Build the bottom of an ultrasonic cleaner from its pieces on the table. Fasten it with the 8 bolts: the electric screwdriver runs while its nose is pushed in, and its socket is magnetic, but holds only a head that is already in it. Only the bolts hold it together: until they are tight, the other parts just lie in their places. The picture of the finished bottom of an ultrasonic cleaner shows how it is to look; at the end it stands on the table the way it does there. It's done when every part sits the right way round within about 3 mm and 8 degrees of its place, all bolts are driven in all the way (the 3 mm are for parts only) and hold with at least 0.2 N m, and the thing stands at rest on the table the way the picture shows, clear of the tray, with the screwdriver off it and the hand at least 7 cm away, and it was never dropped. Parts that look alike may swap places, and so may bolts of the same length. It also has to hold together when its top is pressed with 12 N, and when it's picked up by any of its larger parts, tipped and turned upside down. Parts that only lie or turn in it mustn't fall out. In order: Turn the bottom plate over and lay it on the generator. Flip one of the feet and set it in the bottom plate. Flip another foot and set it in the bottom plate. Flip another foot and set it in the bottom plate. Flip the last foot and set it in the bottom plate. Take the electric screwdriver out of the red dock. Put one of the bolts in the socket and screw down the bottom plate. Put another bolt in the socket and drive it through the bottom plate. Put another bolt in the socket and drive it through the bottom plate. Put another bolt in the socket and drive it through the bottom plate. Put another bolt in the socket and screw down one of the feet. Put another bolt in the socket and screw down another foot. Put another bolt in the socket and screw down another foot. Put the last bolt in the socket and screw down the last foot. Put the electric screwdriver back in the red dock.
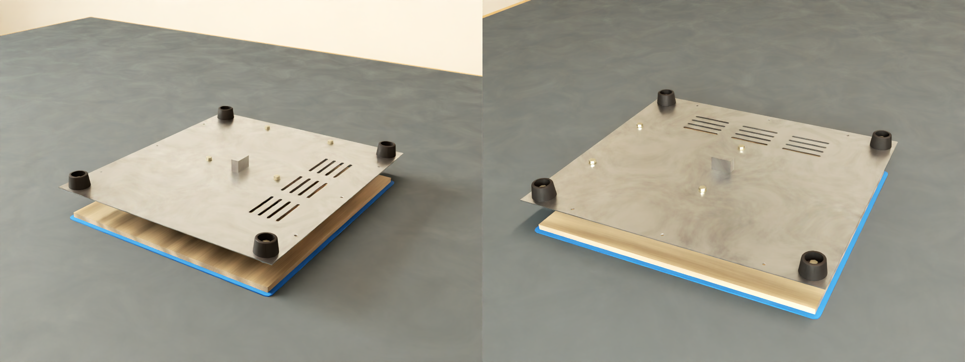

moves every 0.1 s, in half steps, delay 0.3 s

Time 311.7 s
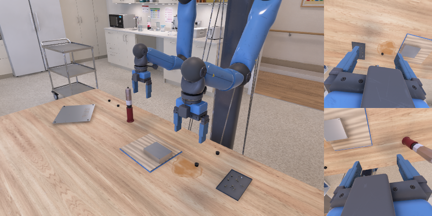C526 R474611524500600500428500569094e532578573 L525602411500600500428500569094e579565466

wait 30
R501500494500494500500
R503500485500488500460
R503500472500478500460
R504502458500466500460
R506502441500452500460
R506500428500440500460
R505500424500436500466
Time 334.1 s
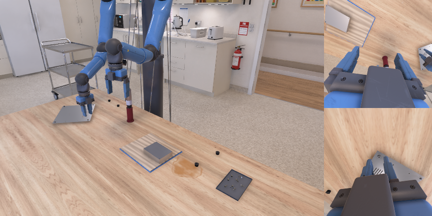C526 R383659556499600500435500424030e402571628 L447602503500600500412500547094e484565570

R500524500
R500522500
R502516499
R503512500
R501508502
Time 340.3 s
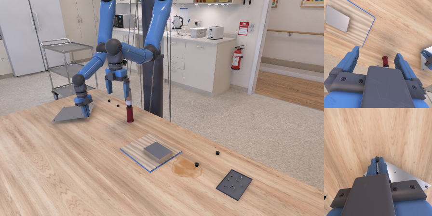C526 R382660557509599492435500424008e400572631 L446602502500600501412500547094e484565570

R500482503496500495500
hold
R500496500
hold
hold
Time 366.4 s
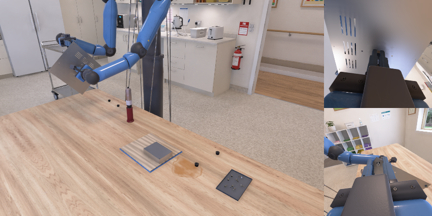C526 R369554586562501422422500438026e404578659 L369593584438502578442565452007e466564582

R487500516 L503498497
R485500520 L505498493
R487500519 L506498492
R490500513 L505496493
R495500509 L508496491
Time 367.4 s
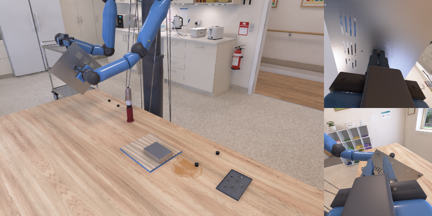C526 R364555592562501422422500438026e401577659 L372593580438503578441564451007e468564581

L543502439469504515500
L546500436464506519500
L548502432460508520500
L547504428457510523500
L550506428454514522500
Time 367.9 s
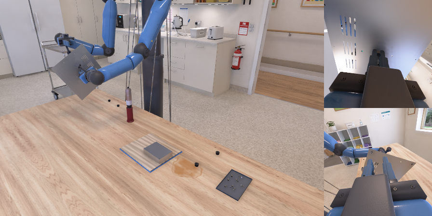C526 R364555592562501422422500438026e401577659 L383594566439515578433543439007e473564575

L554506424454516522500
L553504423455516521500
L549500424457516520500
L549502427458520519500
L549504427458522519500
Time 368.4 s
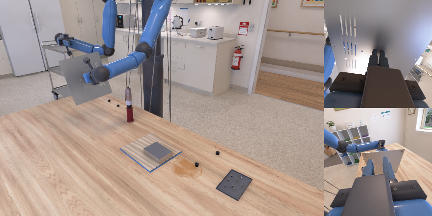C526 R364555592562501422422500438026e401577659 L395596548443534575422505438007e475561568

L547506425457524520500
L546506424456526518500
L546506426459526516500
L544504428462528513500
L544504428462530513500
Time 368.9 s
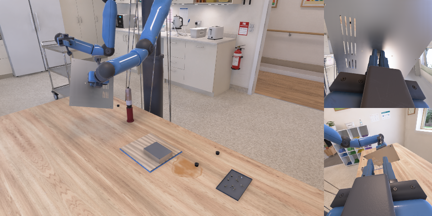C526 R364555592562501422422500438026e401577659 L410597524449555566414464464007e478552555

L547502425460532514500
L552504431462532513500
L556506442464532509500
L560512453465532508500
L565516462466536509500
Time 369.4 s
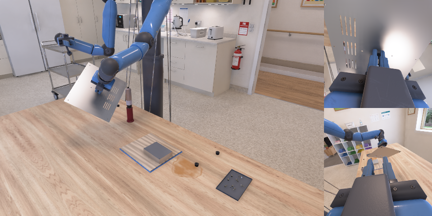C526 R364555592562501422422500438026e401577659 L422599506457570557416446502007e478543546

L572522475468538508500
L577524484468538505500
L578526498470536504500
L580528509473536502500
L584530517474538500500
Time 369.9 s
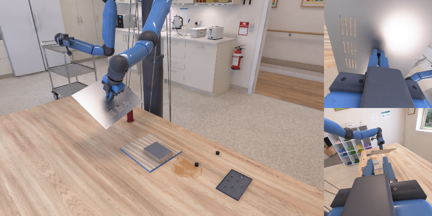C526 R364555592562501422422500438026e401577659 L439604493467584544429447547007e484543544

L585530518474540500500
L585532518474540500500
L585534518476542499500
L582534518477542498500
L578532516478540495500
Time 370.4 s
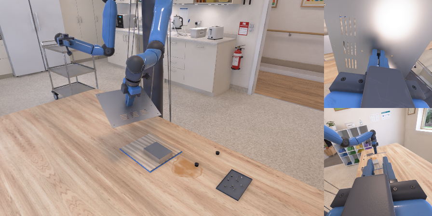C526 R364555592562501422422500438026e401577659 L462612495478593529454464581007e493558556

L580530515479538494500
L582530515481540492500
L577530515484538493500
L569528511484534493500
L556520508486528493500
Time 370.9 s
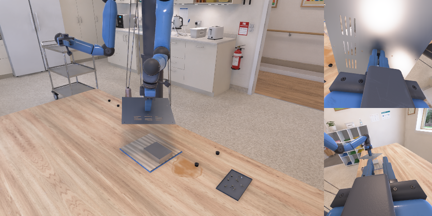C526 R364555592562501422422500438026e401577659 L485621500490599514490485598007e501568571

L543512509491520495500
L529508507495514497500
L522504505497510497500
L514500504497506497500
hold
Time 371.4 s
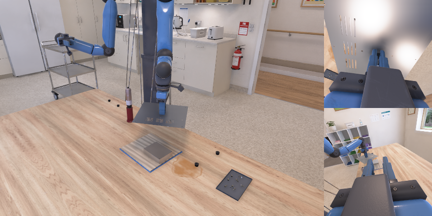C526 R364555592562501422422500438026e401577659 L503629503499600502521499598007e506573582

hold
hold
hold
L500498500
hold
hold
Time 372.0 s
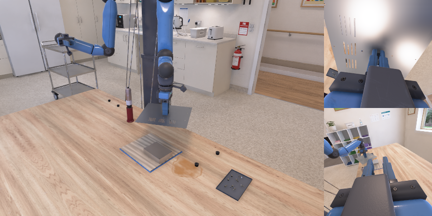C526 R364555592562501422422500438026e401577659 L506630503500600500524500597007e506574583

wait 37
B500503498
B500508494
B500515490
B500522486
B500528482
B500533478
B500538474
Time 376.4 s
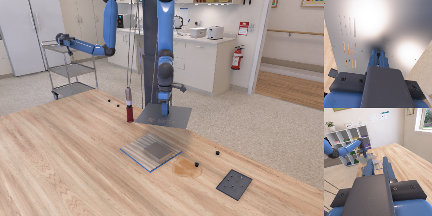C526 R365555592561500421421500439026e404577659 L506629501501600500526500597007e508573581

B500543471
B500547468
B500551466
B500554464
B501556462
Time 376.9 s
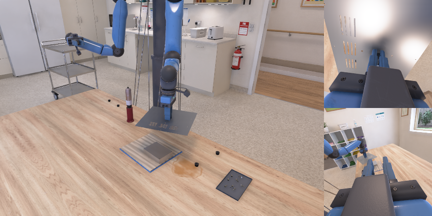C526 R379555592552501415415500448026e426577654 L509629487501600500536500593007e521573564

B501557461
B501558461
B501559461
B501558461
B500556461
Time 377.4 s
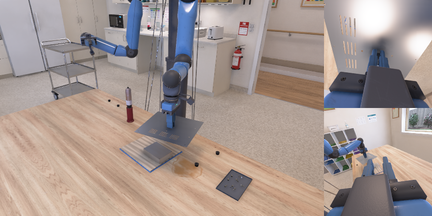C526 R396555590541501409409500459026e448577646 L511630469500600500547500588007e531573547

B500554463
B501552466
B501548468
B500544470
B500540473
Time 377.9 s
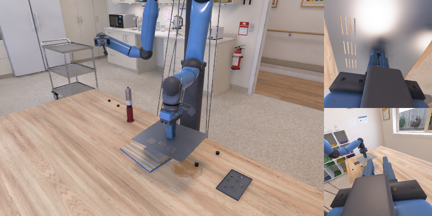C526 R414555585527501404404500473026e474577633 L511630449500600500560500580007e542573522

B500535477
B500528481
B499522484
B499517488
B500511493
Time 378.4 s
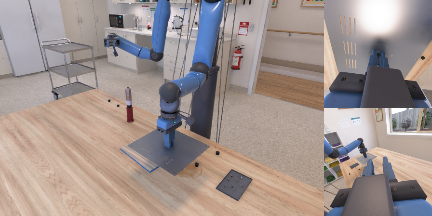C526 R427555579516501401401500484026e492577620 L508630433500600500568500573007e547573503

hold
hold
hold
hold
hold
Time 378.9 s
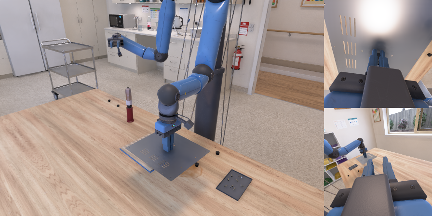C526 R432555577512501401401500488026e498577616 L507630428500600500571500570007e548573496

hold
hold
hold
hold
hold
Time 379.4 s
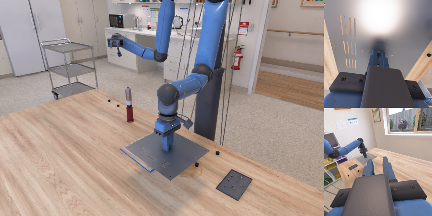C526 R431555577512501401401500488026e498577616 L507630428500600500571500570007e548573496

L501498502
hold
hold
L500498500
hold
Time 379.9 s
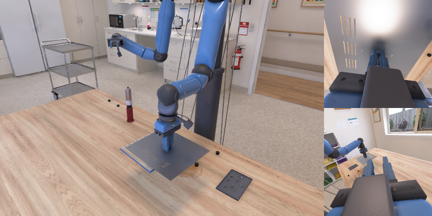C526 R431555578512501401401500488026e498577616 L507630429500600500571500570007e548574496

hold
hold
hold
hold
hold
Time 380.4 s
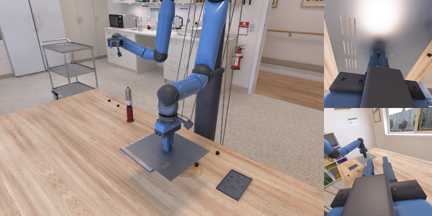C526 R431555577512501401401500488026e498577616 L507630428500600500571500570007e548574496

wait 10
R503504495501500502500
R506512485505498503540
R510524471509496505540
R515536459515494509540
R521548447522494511540
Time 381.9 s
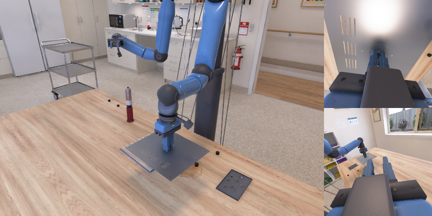C526 R432556576513502401401499487026e498577616 L507630429500600500571500570007e548574496

R526558437524492514540
R530564432528490516540
R530570429528488516535
R529568428528488516500
R529566428528488516500
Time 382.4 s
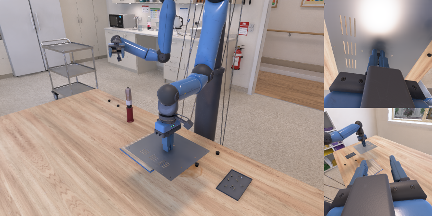C526 R437569562518521404402492480066e503578614 L507630428501600500571500570007e548574496

R530570429528488516500
R528574433528486516500
R527572432527486514500
R524566429527486514500
R526566427527484514500
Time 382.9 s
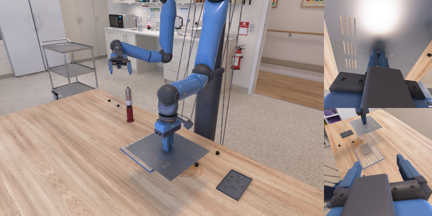C526 R445588542524549416408485465094e506578613 L507630428501600500571500570007e548574496

R526570427527484514500
R524568429527484511500
R524564429527482511500
R525564430527482511500
R527564432526482510500
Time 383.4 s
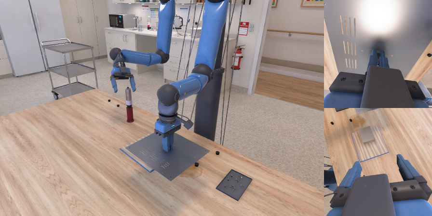C526 R453608522528571436416485447094e501578608 L507630429501600500571500570007e548574496

R526562434526482510500
R526560437526482510500
R524552444522484508500
R522544454518488506500
R515532467512492505500
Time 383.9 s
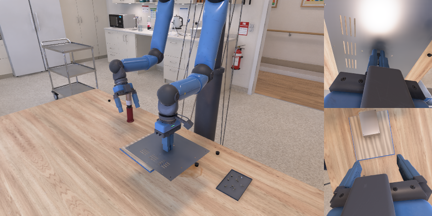C526 R460626503530587462429493430094e491574592 L507630428501600500571500570007e548574496

R509518480508494504500
R504508492
R502502499
hold
hold
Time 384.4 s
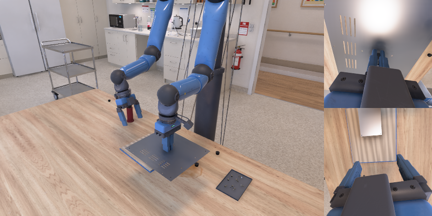C526 R464635493529593477436500423094e487567575 L507630428500600500571500570007e548574496

hold
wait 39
L500496503
L498500510
L492504519
L487508531
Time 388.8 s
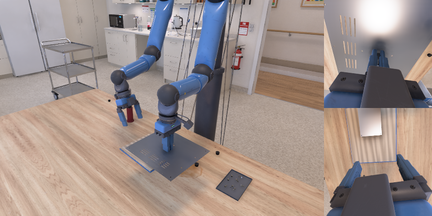C526 R464635493528593476436500423094e487567576 L507630428500600500571500570007e548574496

L481514544
L477522557
L473528568
L469534579500502500500
L466534585
